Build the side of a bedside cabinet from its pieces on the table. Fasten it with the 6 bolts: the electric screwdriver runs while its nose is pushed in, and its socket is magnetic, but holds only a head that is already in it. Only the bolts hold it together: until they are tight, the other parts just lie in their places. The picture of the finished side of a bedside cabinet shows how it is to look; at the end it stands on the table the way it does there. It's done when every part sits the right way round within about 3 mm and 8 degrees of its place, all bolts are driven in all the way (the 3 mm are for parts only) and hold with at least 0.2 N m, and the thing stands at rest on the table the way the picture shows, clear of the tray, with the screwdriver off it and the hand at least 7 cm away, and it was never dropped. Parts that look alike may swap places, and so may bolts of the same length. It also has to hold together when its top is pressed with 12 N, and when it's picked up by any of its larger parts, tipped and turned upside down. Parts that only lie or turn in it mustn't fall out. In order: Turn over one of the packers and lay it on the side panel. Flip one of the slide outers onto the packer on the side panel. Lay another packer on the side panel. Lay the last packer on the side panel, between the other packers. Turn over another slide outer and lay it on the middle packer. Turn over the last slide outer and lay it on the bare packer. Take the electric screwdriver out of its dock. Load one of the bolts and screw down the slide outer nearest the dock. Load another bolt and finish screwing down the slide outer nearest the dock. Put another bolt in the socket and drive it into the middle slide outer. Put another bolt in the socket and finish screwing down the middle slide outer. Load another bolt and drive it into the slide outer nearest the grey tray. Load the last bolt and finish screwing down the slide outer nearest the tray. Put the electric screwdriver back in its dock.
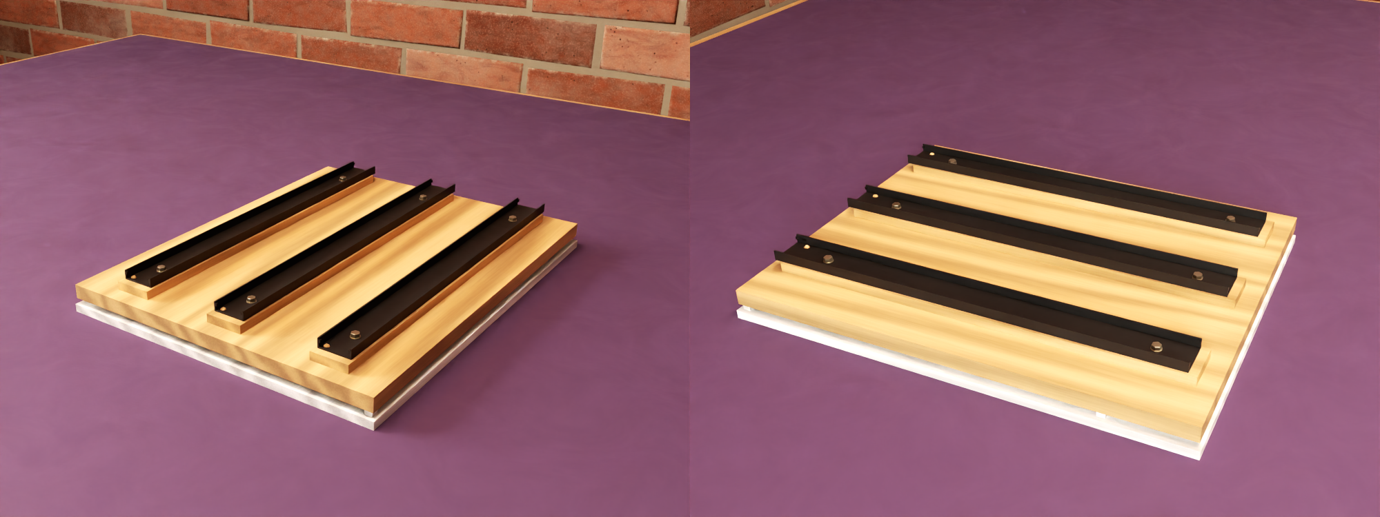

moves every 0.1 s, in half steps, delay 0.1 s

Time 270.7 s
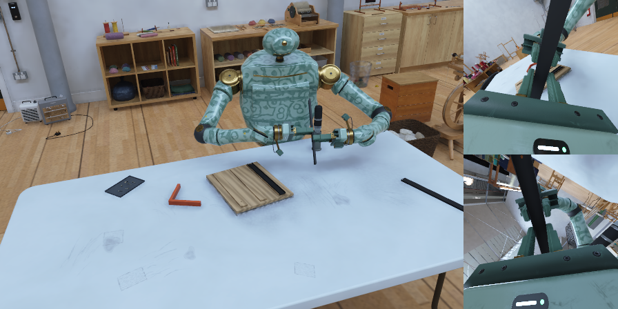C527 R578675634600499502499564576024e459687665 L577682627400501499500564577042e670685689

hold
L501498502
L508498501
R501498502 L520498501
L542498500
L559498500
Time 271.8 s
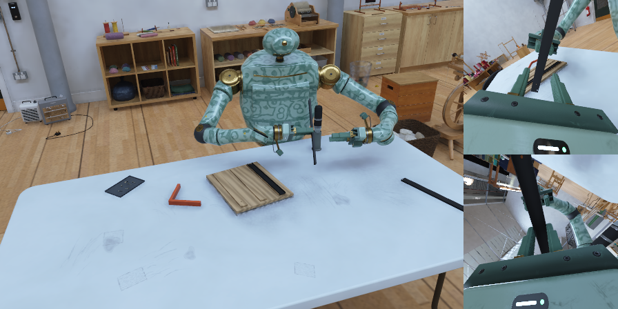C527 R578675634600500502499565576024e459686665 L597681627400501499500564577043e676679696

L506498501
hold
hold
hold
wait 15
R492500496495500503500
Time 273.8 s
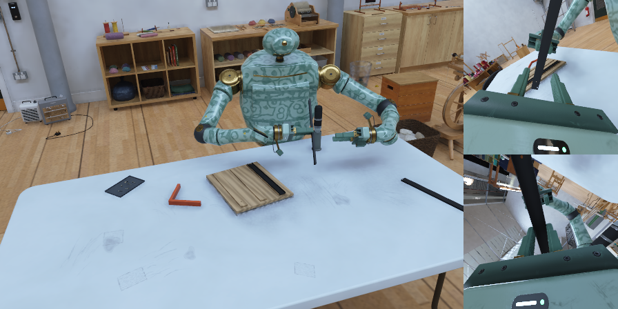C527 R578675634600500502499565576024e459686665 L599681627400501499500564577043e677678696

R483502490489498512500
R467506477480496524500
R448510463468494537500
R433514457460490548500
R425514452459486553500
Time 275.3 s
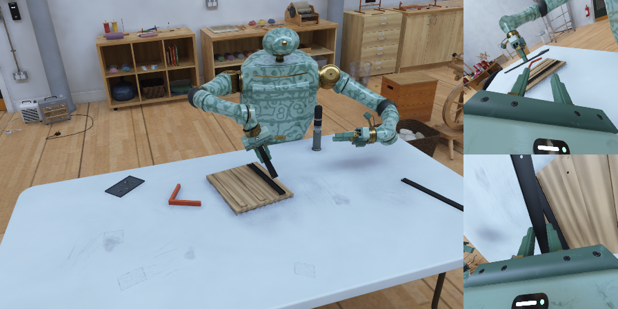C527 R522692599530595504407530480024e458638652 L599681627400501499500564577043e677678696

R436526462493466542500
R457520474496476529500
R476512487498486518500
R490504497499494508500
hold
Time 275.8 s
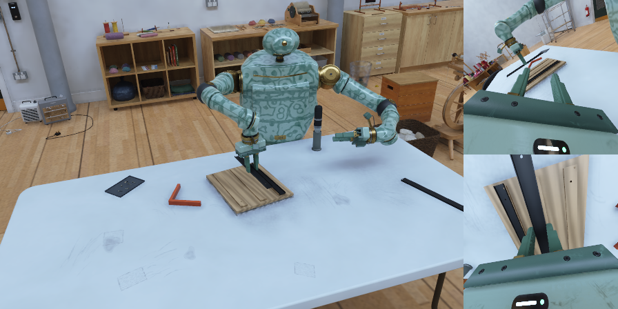C527 R510697591501600503410502457024e468633649 L599681627400501499500564577043e677678696

R501500502
hold
hold
R501498502
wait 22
R497504507
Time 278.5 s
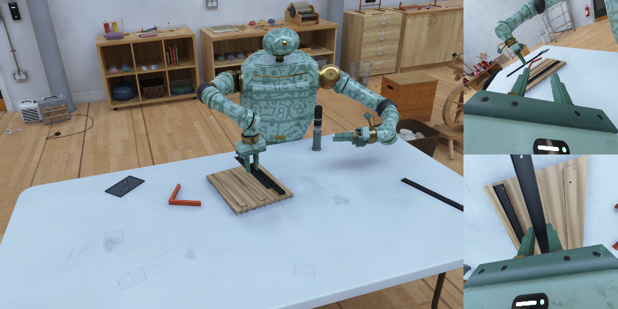C527 R510697591501600503410502457024e468633649 L599681627400501499500564577043e677678696

R493512515
R487526526
R482540537498498501500
R480550538
R484554533
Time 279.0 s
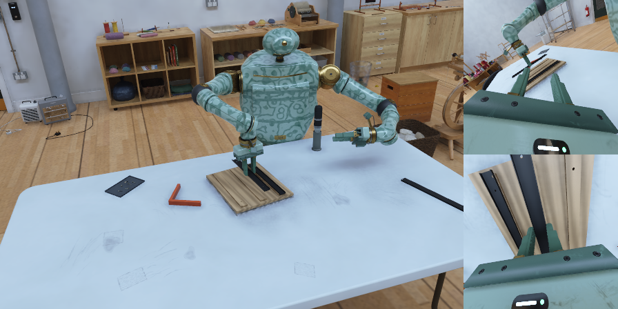C527 R507704597500600502410501456024e462635650 L599681627400501499500564577043e677678696

R489550522
R495538513
R497526507
R500514503
hold
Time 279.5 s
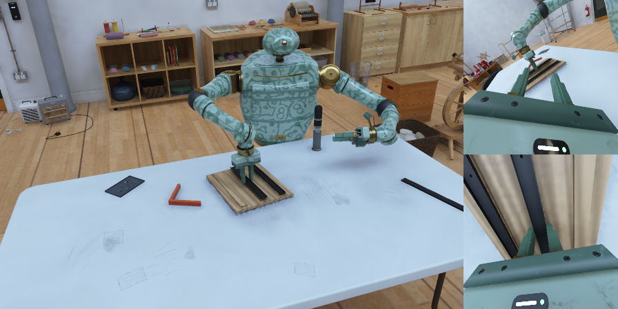C527 R505715601500600502410501456024e458641652 L599681627400501499500564577043e677678696

hold
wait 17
R501500502
hold
R500502503
R500506503499502498500
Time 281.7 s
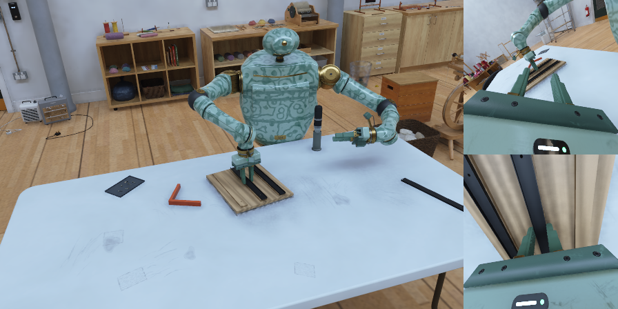C527 R505716601500600502410501456024e458641652 L599681627400501499500564577043e677678696

R500506503
R501506502
hold
R501504502
hold
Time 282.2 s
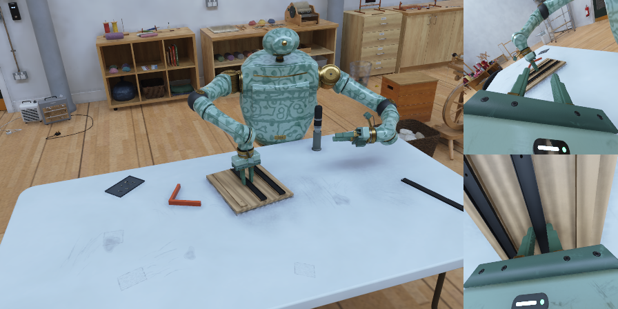C527 R505717602501600502410501457024e457642652 L599681627400501499500564577043e677678696

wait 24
R501500502
R501498502500500500517
hold
hold
hold
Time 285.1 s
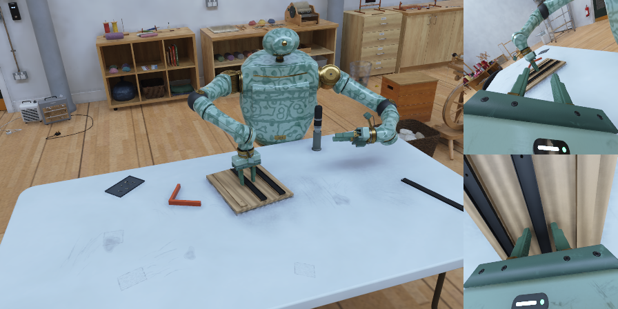C527 R505717602501600501410501457041e457642652 L599681627400501499500564577043e677678696

R500496503
R500490503
R498476501
R499456498
R500440500
R500426500
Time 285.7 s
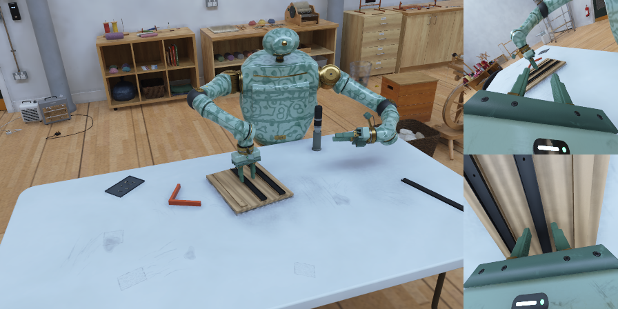C527 R505712602501600501410501457041e457639652 L599681627400501499500564577043e677678696

R500426500
R500444500
R501466502
hold
hold
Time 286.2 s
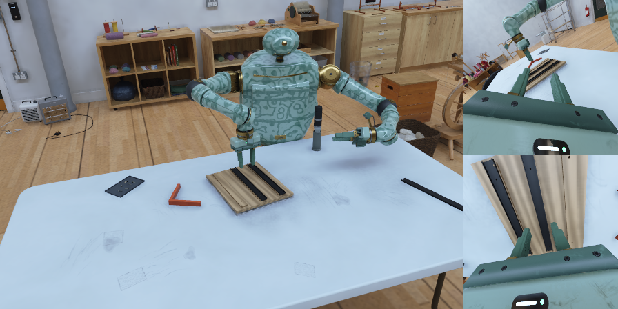C527 R505696602501600501410501457041e456631654 L599681627400501499500564577043e677678696

hold
hold
R500498500
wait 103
L501498502500500500505
L506500498505498497500
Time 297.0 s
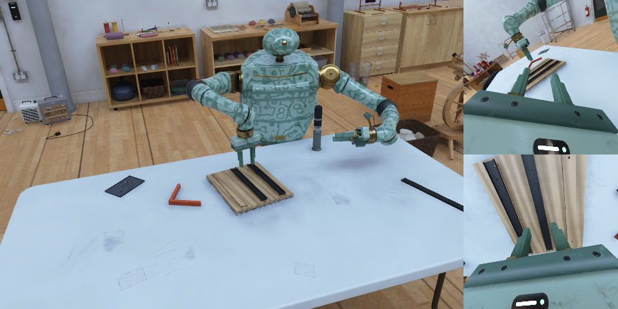C527 R505696602501600501410501457041e457630654 L599681627400501499500564577044e677678696

L516500491513494491497
L532502480529490482500
L549504473545484473500
L561506465555478467500
L567508460558474464500
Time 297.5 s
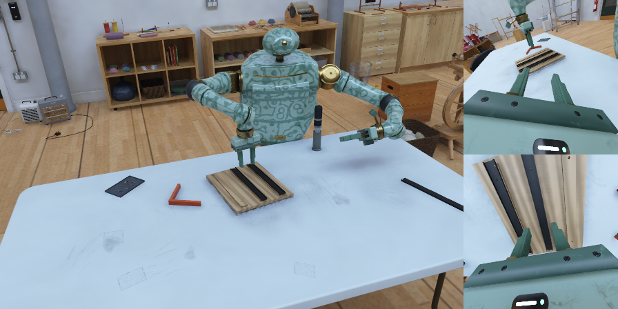C527 R505696601501600501410501457041e457630654 L608682622402518492500542591045e680672696

L567510460558468464500
L568512462556462465500
L570514463556458468500
L571516462553454468500
L573518461550450470500
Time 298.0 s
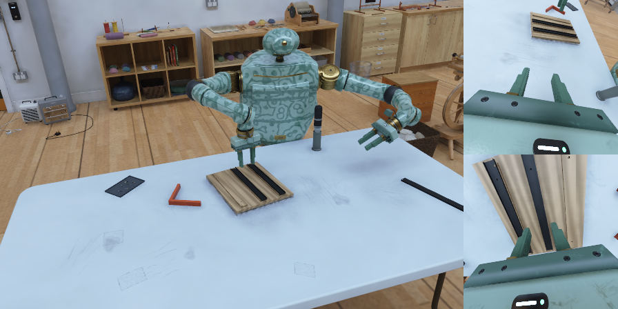C527 R505696602501600501410501457041e457630654 L627685611418554481473493596045e682661693

L573518461545446471500
L574518463541442471500
L572518464538440474500
L574520463533436474500
L576522462530434474500
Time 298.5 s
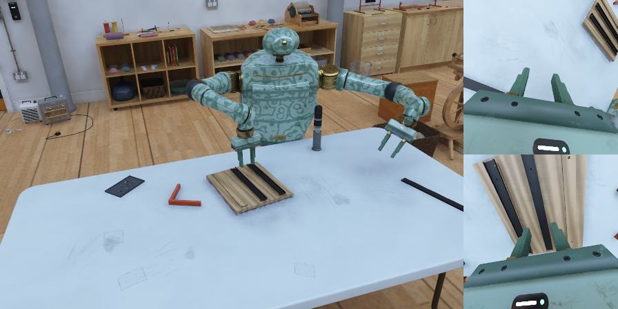C527 R505696602501600501410501457041e457630654 L647691601448581472425472560045e681655688

L577524460526432474500
L576526462519432475500
L576526462514430475500
L574526463510428476500
L572526464506430477500
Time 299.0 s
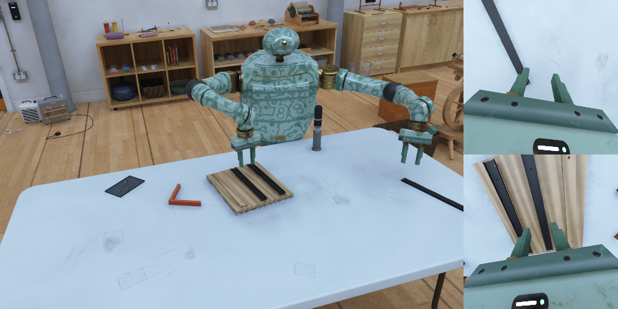C527 R505696602501600501410501457041e457630654 L668697590487594468401485496045e677653680

L571526469501432477500
L557520477498444480500
L537514484497462485500
L520510491497480492500
hold
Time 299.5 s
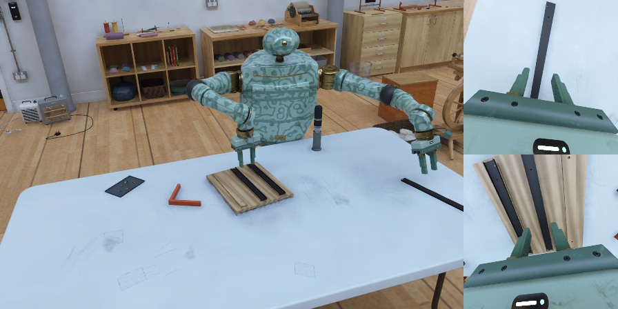C527 R505696601501600501410501457041e457630654 L684702584518594470414500449045e671654672

L500500500499498498500
L498498501
hold
hold
hold
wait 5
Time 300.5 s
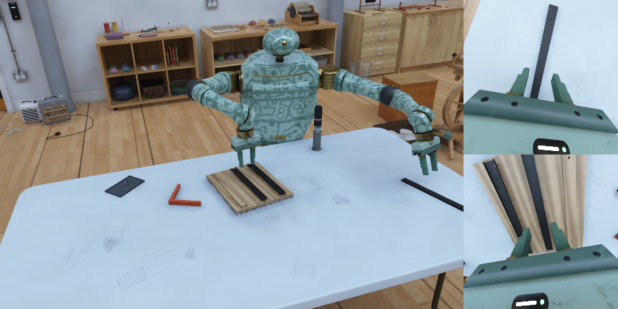C527 R505696601501600501410501457041e457630654 L684703583519593470415500447045e670654672

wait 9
L501502502
L501512502
L498526501501500502500
L496542498
L498556497
L498560497502502499500
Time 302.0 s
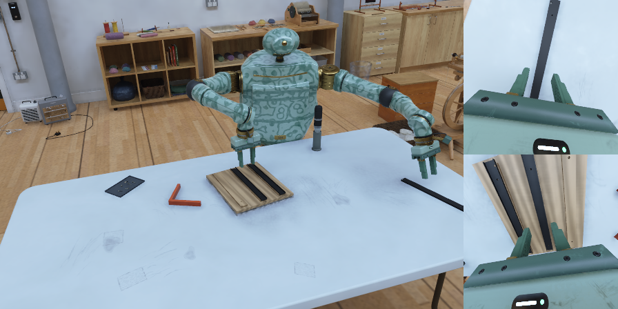C527 R505696602501600501410501457041e457630654 L684709583519594471415500447045e669656671

L500554500
L498542501500500500500
L500528500
L500516500
L499506498
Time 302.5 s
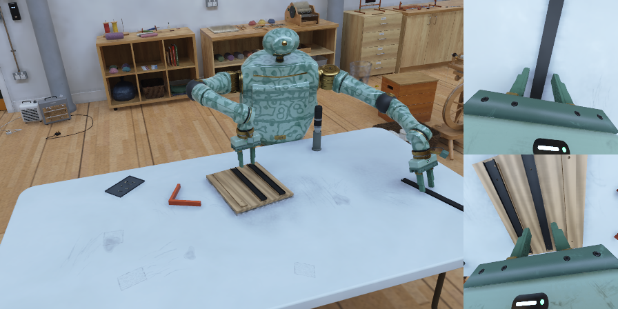C527 R505696602501600501410501457041e457630654 L684722583519594471415501447045e666662670

L498502501
hold
L501498502
L501498502500500500460
L500498500500500500460
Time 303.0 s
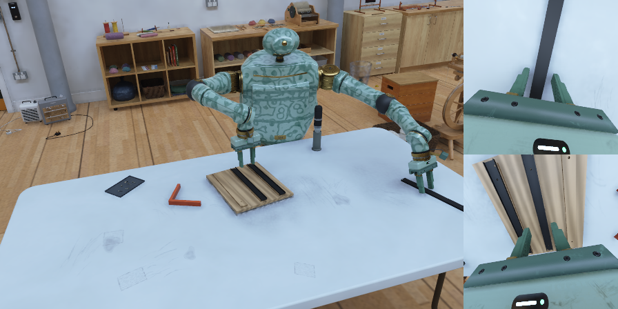C527 R505696602501600501410501457041e457630654 L684723582519594471415501448045e666663670

L500498500500500500460
hold
hold
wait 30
R503496505500504497505 L498492501
R512490511502514489500 L498482501
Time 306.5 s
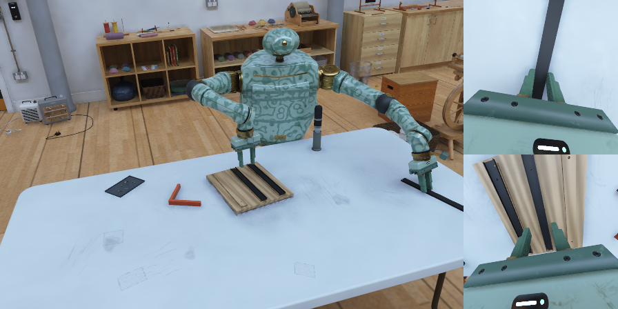C527 R505696602501600502410502457041e457630654 L683723582519594471415501448024e666663669

R527484520505530479497 L497464502500500503500
R541476530507548468500 L492446503499498506500
R551470535512558462500e461520520 L476438512496496512500
R555466537517562459500 L453438523496494525500
R558468537523562457500 L431444534495490538500
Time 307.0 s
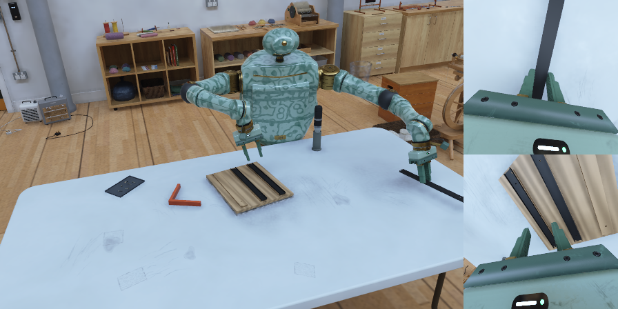C527 R515690609527596503404527495043e450634657 L680711584513595470416494446024e669658672

R556472539527562454500 L414450541496488547500
R555474540534560454500 L405454545498486553500
R555472540538556454500 L403452546499486554500
R556474539544552455500 L406452547500488556500
R556476539547548455500 L406452547503488557500
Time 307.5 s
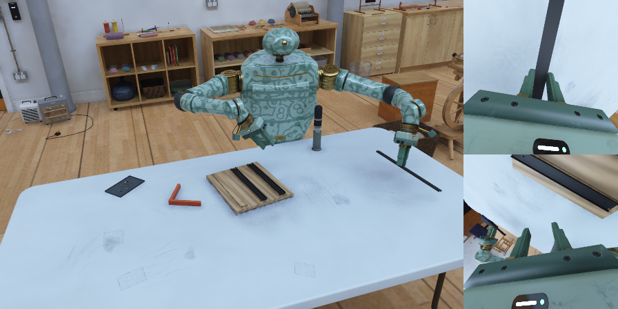C527 R531683619565576503436553556043e441645662 L656698595475591466434458437024e678658683

R554478538549544456500 L404452548506488557500
R552482539551538457500 L402454552509490558500
R545486532544530462500e491538516 L400456553511492558500
R533490523532520473500 L399458551513494557500
R518494515520512483500 L399458551514496558500
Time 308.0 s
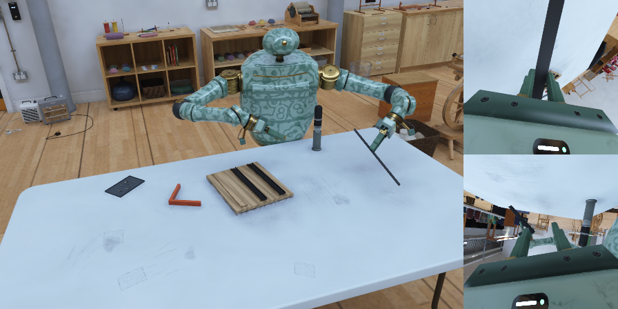C527 R545677628589546502479536591043e437656667 L630686608436569467469438428024e682661694

L399460551517496559500
L399460551519498558500
R500500500 L402462552521502558500
L405464552523504557500
L406466551525506556500
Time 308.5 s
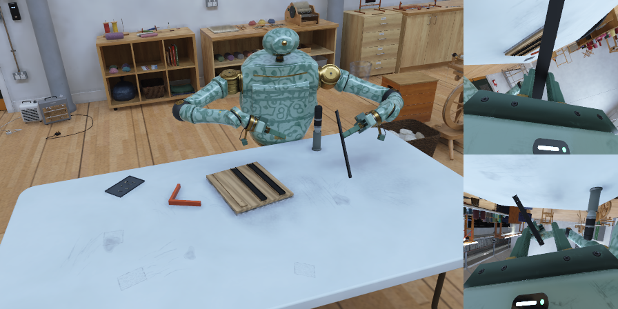C527 R547677630591542502484531594043e436659668 L603676621409533475502444417024e683668700

L409468551523510554500
L414472551524512552500
L428478543520510542500
L450484533513508530500
L472490520507506517500
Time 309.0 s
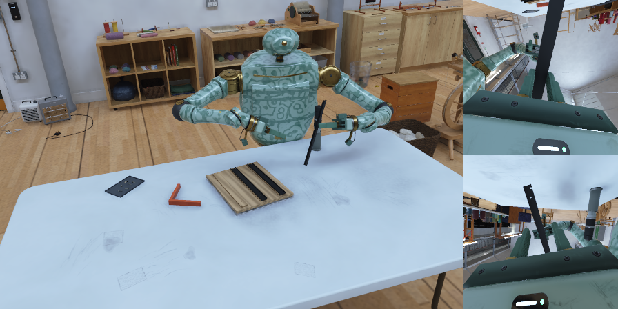C527 R547677630591542502484531594043e437659668 L581669634401494486515466407024e675684701

L489496508503502508500
hold
L501500502
hold
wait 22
R504498502
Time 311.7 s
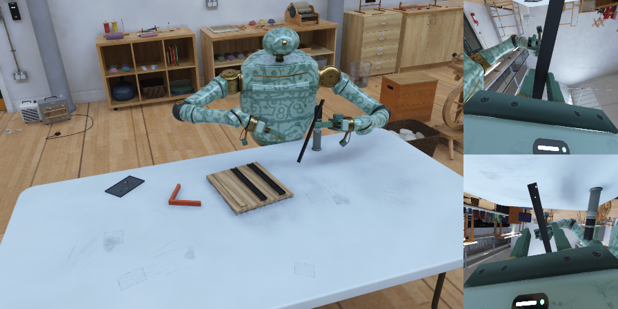C527 R547677630591542502484531594043e437659668 L579668635401489487515469406024e673688701

R513494505
R531492510
R551488513
R565484516
R571482518500498500500
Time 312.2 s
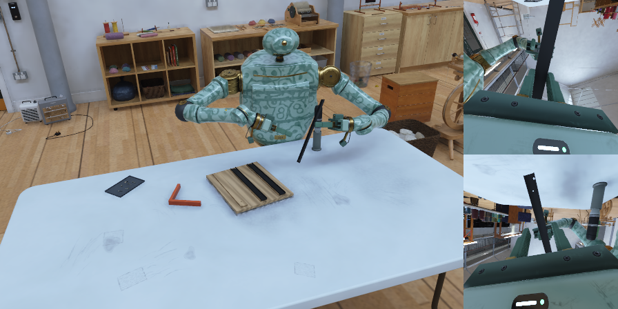C527 R555675631591542502484531594043e440658664 L579668635401489487515469406024e673688701

R572482516
R567492512
R557500509
R544508503
R530508501
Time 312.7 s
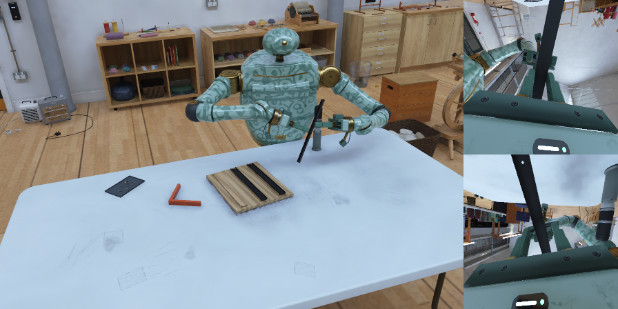C527 R573673635591542503483531594043e453655655 L579668635401489487515469406024e673688701

R516506501
R507502500
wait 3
R500500503
hold
hold
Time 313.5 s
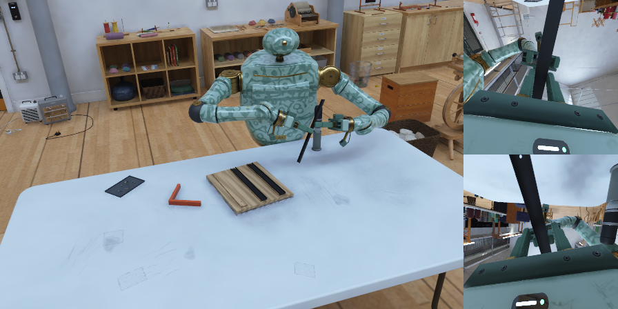C527 R576675634591542503483531594043e457655653 L579668635401489487515469406024e673688701

R500500500
R499500498500500500460
R499500498500500500460
R500500500500500500474
hold
